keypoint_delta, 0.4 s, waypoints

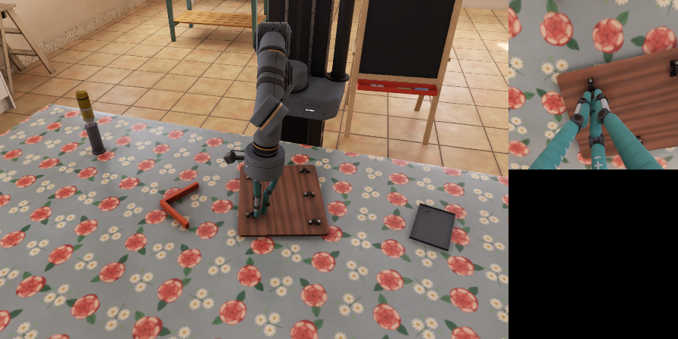R 5 734 784, -8 100 0, -50 -4 86, 9. Base. Camera 766, -1 60 80, 100 1 0

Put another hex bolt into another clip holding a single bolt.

R500506500498500504502500496 B500500500
